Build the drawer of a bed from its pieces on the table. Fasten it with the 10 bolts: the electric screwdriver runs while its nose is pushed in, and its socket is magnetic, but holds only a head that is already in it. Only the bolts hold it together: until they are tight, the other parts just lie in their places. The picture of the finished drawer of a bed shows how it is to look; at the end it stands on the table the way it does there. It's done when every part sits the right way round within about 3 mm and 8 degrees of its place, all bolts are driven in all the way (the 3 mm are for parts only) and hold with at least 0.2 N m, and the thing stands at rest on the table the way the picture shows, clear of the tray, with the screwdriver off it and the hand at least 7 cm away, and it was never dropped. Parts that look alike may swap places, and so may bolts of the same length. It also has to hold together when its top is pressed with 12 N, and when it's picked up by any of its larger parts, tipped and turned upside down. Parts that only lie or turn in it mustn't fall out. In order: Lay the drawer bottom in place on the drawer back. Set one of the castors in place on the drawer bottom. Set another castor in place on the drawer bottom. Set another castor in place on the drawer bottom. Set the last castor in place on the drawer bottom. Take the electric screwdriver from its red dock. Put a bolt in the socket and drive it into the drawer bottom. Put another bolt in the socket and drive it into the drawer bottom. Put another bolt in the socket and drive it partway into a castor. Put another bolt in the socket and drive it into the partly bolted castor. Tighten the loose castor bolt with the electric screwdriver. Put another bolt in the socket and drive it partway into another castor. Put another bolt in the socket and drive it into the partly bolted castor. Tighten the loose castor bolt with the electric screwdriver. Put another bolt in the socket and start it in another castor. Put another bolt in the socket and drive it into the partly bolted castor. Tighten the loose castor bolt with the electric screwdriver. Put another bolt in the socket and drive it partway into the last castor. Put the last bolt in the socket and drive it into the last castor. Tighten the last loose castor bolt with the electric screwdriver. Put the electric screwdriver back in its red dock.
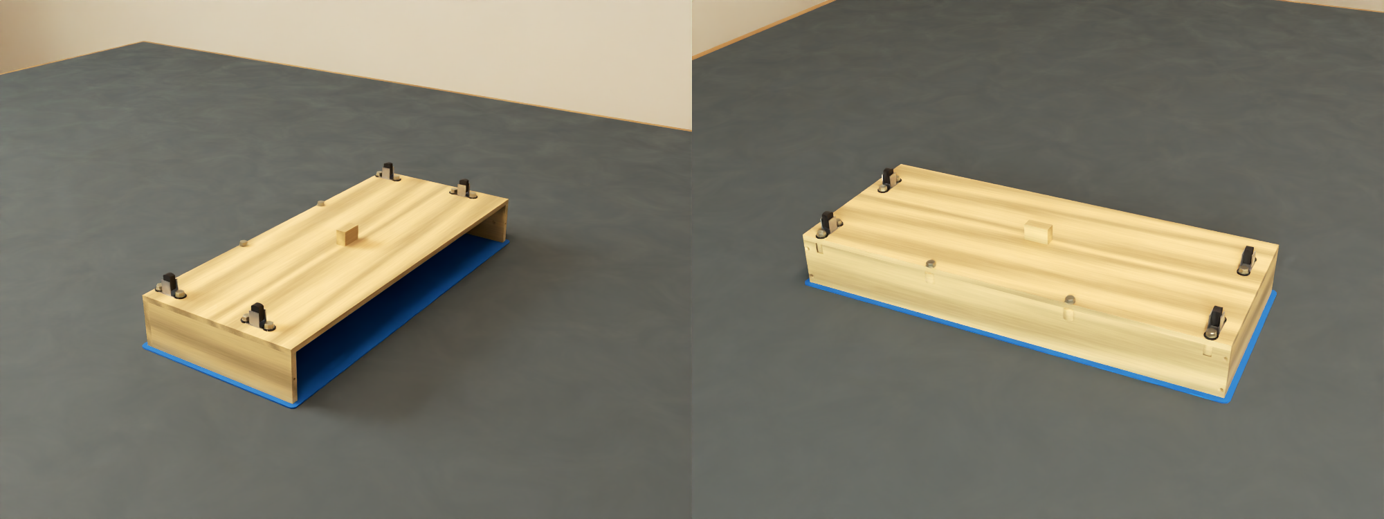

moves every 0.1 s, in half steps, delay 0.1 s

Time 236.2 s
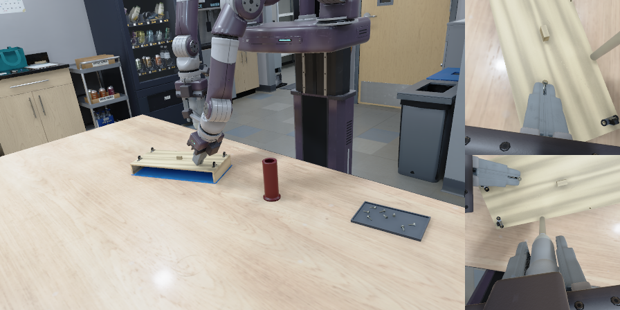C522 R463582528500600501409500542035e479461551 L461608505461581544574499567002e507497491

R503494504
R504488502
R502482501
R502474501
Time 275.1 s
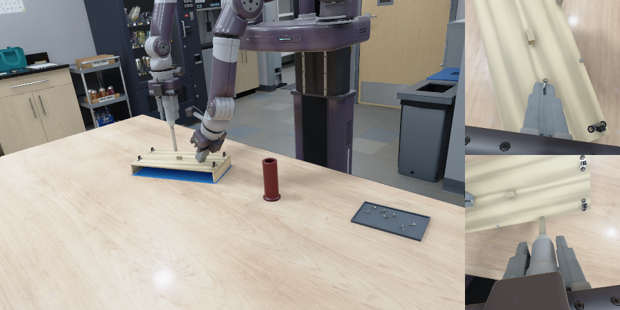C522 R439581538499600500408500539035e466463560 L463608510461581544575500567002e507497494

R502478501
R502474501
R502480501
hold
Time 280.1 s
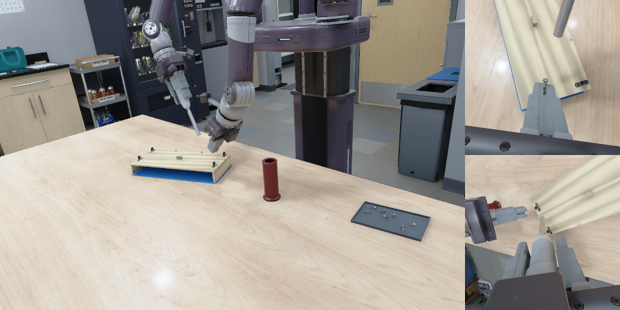C522 R457562520532586461436550558035e470455567 L477595496458578546574500567002e517484481

R531494468490508480500 L533484478504500502500
R525508474493504486500 L511488496
R523516480495502491500 L496492509
R515514487 L491496514
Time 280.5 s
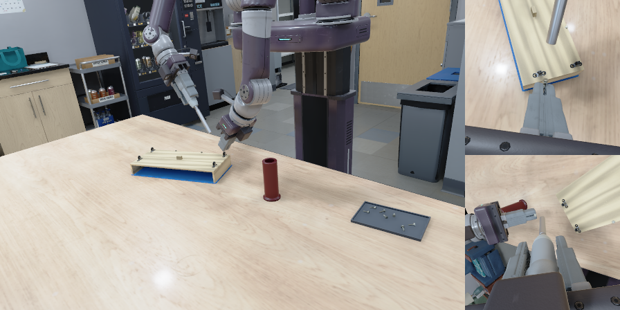C522 R463561513541578453448563558035e469459565 L484592491457577548574500567002e522481476

R507508494 L492498512
R504502500
hold
R502498501
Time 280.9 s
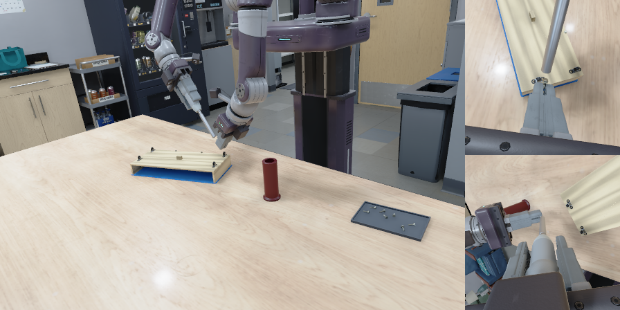C522 R465564510542577452449564557035e469461563 L482592493457577548574500567002e521481478

hold
hold
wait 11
R504498500
R508500497
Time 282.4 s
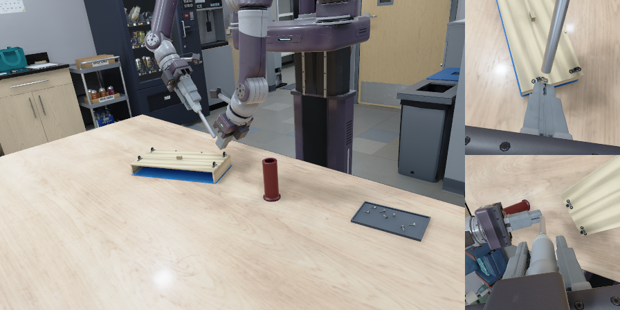C522 R465564510542577452449564557035e469461563 L482592493457577548574500567002e521481477

R508502497
R507502499
R504502500
R503502499
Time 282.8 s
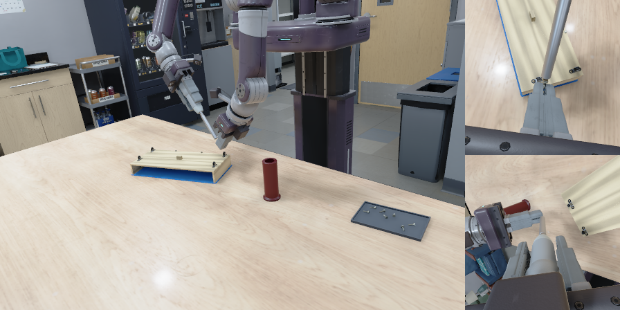C522 R467565510543577452449564557035e470462562 L482592493457577548574500567002e521481477

R504502497
R504502497
R501496503
hold
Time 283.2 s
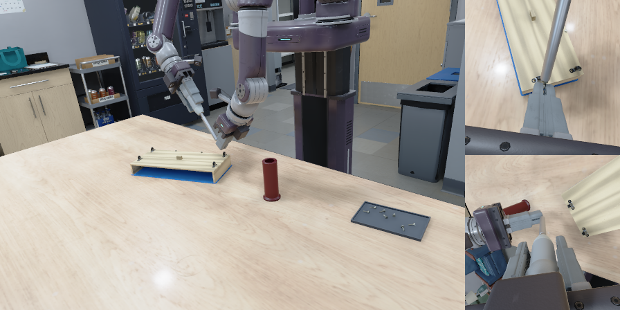C522 R467566509543577452449564557035e470463562 L482592493457577547574500567002e521481477

hold
hold
L502498501
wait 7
R504496502
R504496502501504498500
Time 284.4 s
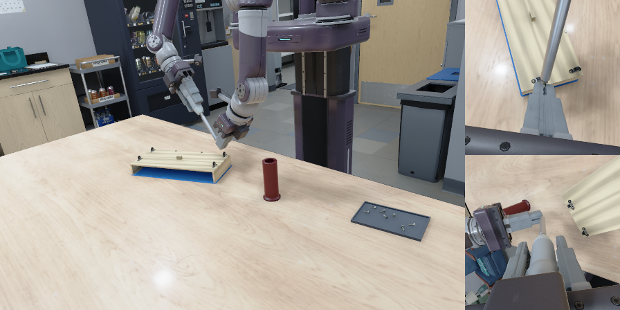C522 R467565509542577452449564557035e470462562 L482592493457577548574500567002e521481477

R502498501514524484500
R500498500527548471500
R501498503533560462500
R503498504532560464500
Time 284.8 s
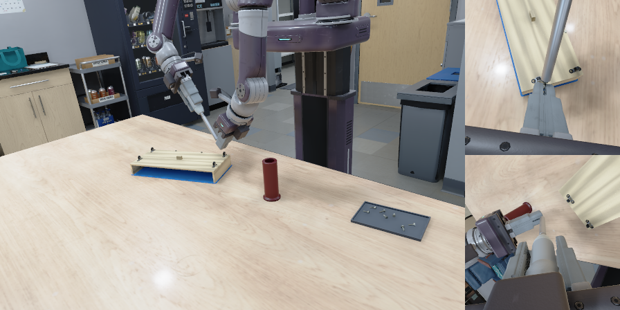C522 R467565509543577452469562572035e469462561 L482592493457577548574500567002e521481477

R503498504520538476500
R504498502505512494500
R502498501487478514500
R502498501472450531500
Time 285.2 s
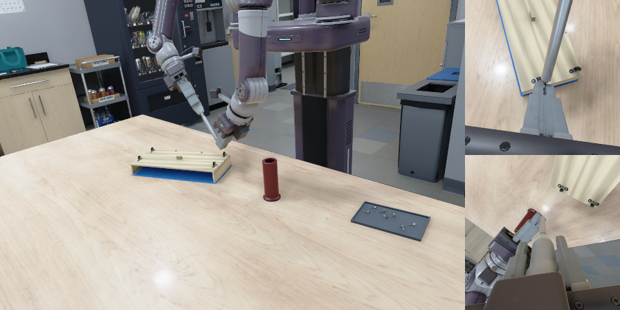C522 R467566509542577452502553585035e468461560 L482592493457577548574500567002e521481477

R501496503466438539500
R501496503466438539500
R502496501466438539500
R502496501466438539500 L502498501
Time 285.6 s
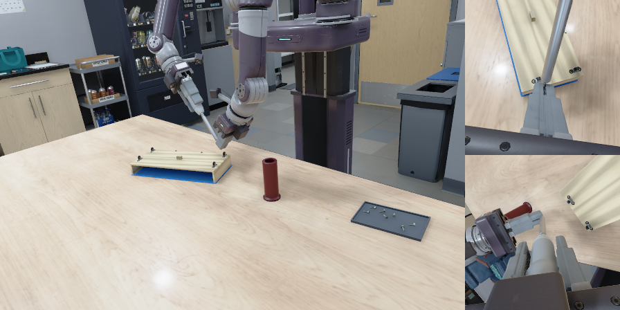C522 R467565509543576451454565561035e470462562 L482592493457577548574500567002e521481477

R502494501466438539500
R502494501467440538500
R504496502479462526500
hold
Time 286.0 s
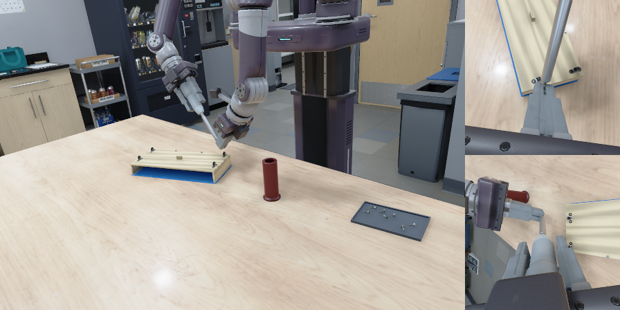C522 R467565509543576452418555514035e472464563 L482592493457577548574500567001e521481477

R501498503497498501500
hold
hold
hold
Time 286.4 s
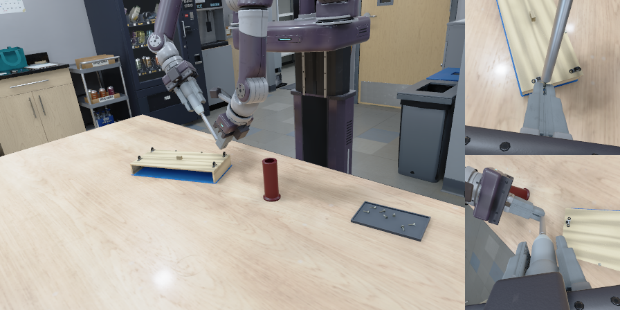C522 R467565509542576451415552507035e472464564 L482592493457577548574500567002e521481477

hold
hold
hold
hold
hold
hold
hold
hold
hold
R501496503
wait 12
R504496500
R504498500509514491500
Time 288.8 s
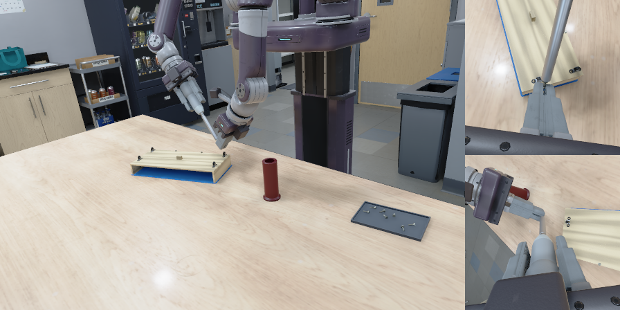C522 R467565509542576451415552507035e472464564 L482592493457577548574500567002e521481477

R503500499521540474500
R501500498530556463500
R500498500534560461500
R503498504532564460500
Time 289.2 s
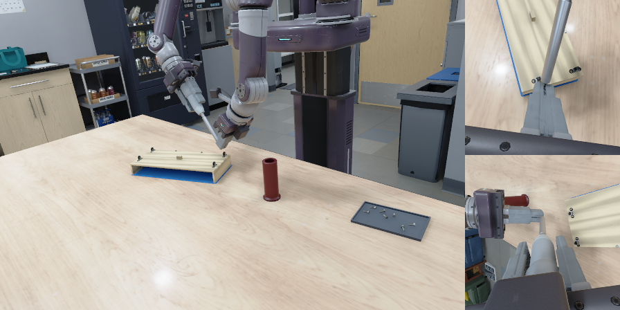C522 R467565509543577452434563542035e471463562 L482592493457577548574500567001e521481477

R505498504532564460500
R503496504534562461500
R504498502534562461500
R502498501526548468500
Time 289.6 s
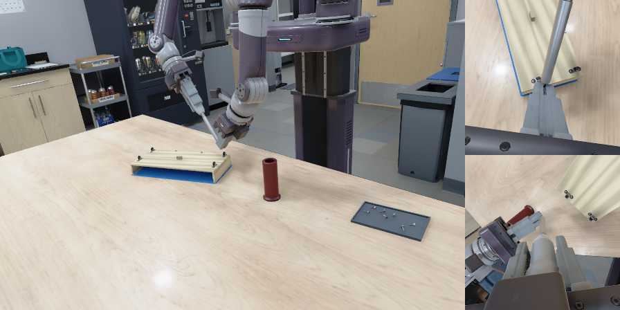C522 R467566509542577451484559579035e469461561 L482592493457577548575500567001e521481477

R502498501511522485500
R500496500493490506500
R502496501477460525500
R502498501468442536500
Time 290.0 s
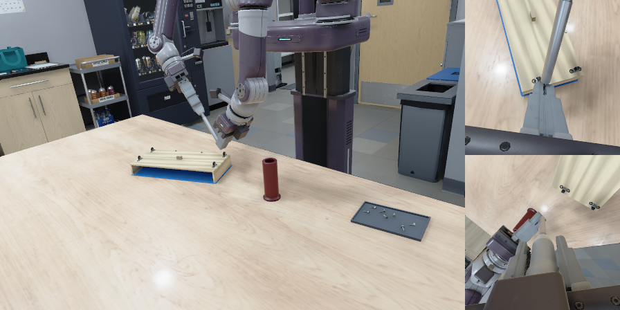C522 R467566509542577451492556582035e468461560 L482592493457577548574500567002e521481477

R502498501464436538500
R502496501466438539500
R504496502466438539500
R504496502466438539500
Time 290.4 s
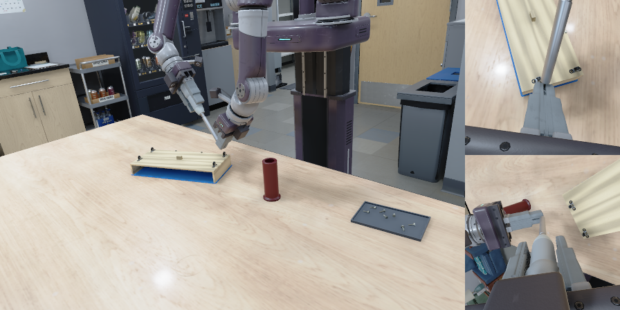C522 R467565509542576452441564550035e470463562 L482592493457577548574500567001e521481477

R504496502466438539500
R502496501473452529500
R502496501487478514500
hold
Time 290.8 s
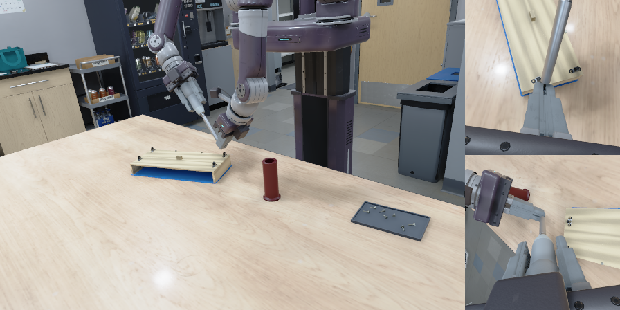C522 R468565509543576451415552508035e472464563 L482592493457577548574500567002e521481477

hold
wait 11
R499496502
hold
hold
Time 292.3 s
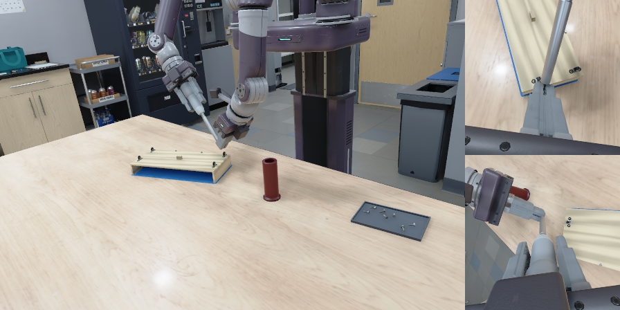C522 R467565509543576451415552508035e472464563 L482592493457577548574500567002e521481477

hold
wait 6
L502500501500500500514
L502500501500500500507
R501496503 L502498501
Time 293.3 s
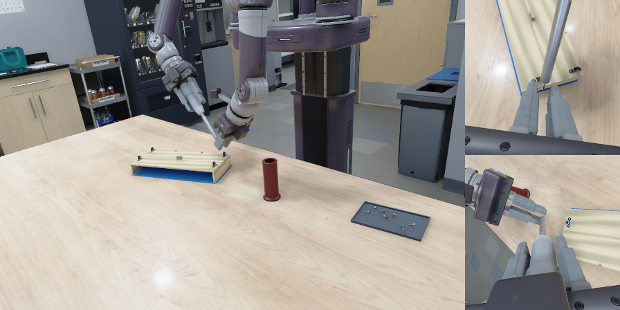C522 R467565509542576451415552508035e472464563 L482592493457576548574500567016e521481477

R500494504500498500500 L508496497
R498490508 L512496493
R495484511 L518494486
R492482512 L524492482
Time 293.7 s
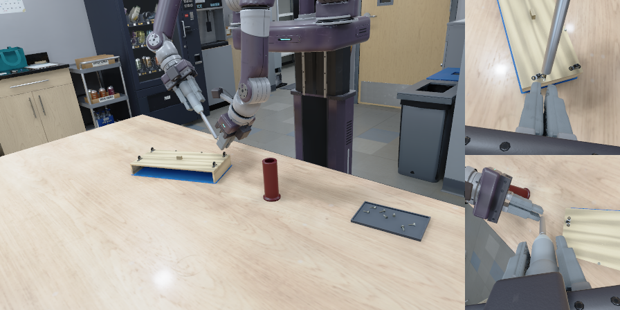C522 R467564510543576452415552507035e472463564 L484592491457576548574500567007e522481476

R490486513501502503500 L526496486500496496500
R485492513505502504500 L529500489502490490500
R475496521509504509500 L546504486507480481500
R464498530514506513500 L568506481511470472500
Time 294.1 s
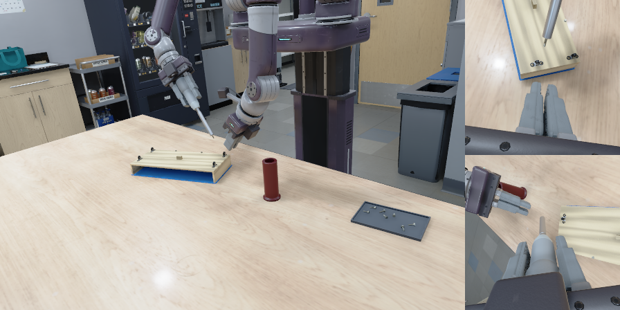C522 R463562512540579453414550509035e472461566 L490591488458578547570495571007e525479473

R452498537519508516500 L587508475514460465500
R441500545522508519500 L600510472516456461500
R436502547524508520500 L596510470515454463500
R435504545524508520500 L589510466514454465500
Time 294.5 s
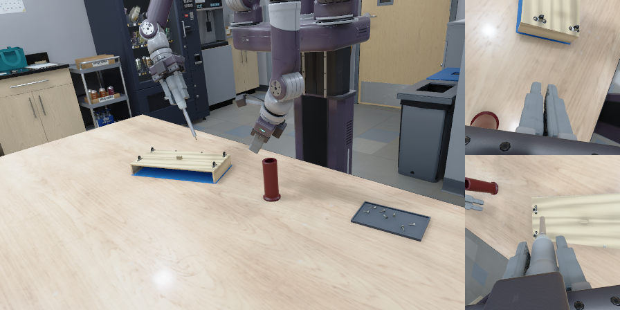C522 R452562521527589463409536521035e471457568 L509593482465583544541471586007e534477466

R436504543524508520500 L584512458513454467500
R437504541525506518500 L584514449513452467500
R434508542525506516500 L587512441510452465500
R429512542525508518500 L588508435504454462500
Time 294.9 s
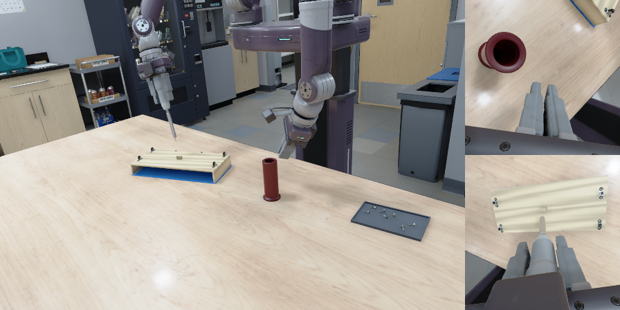C522 R437564530513597480407519531035e467455568 L528596471471586542500456590007e547478458

R430518540523508517500 L588506435501458461500
R438524537522506515500 L591508437498462457500
R453526529515504509500 L593510433495462454500
R466524520508504506500 L592510431493462453500
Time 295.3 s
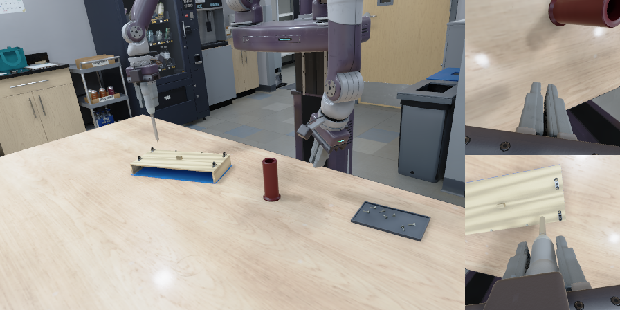C522 R423569538502600496407504537035e462459566 L547598457485592535460462583007e559477453

R481518511505502504500 L590508432492462456500
R490512507 L588508431488460459500
R498506504 L581508436488460464500
L574508442488460470500
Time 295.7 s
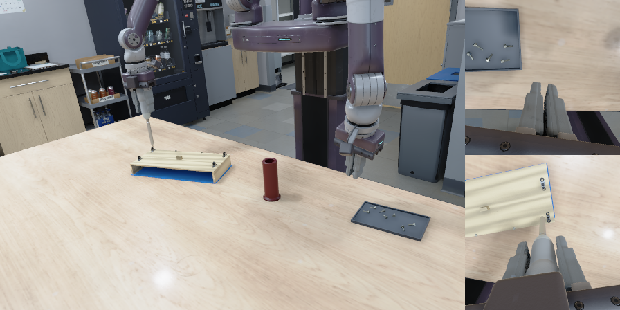C522 R419573540500600499408501539035e459463566 L566600442504596528428483567007e566479450

L567514447488464479500
L561522456492470485500
L549526466493480490500
L537528478496490494500
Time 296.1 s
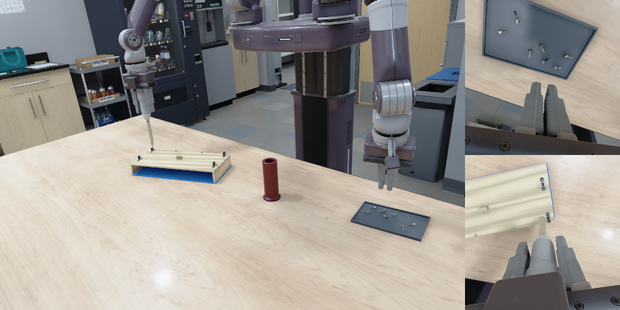C522 R419574540500600499408501539035e458464566 L580604431511596525412498547007e574486449

L521526488497496496500
L511518494
L504508500
hold
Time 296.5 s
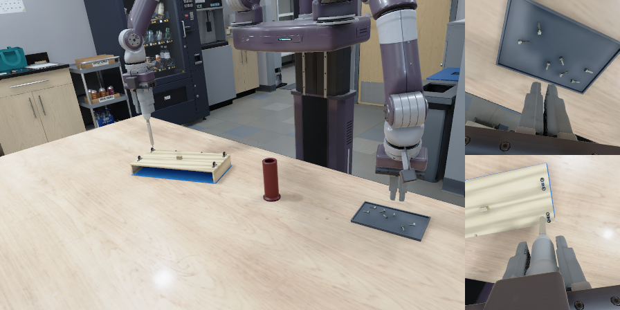C522 R419574540500600499408500539035e458464565 L584609428512596524410500545007e577493449

hold
hold
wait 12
L499502502500502500500
L496508503500504500500
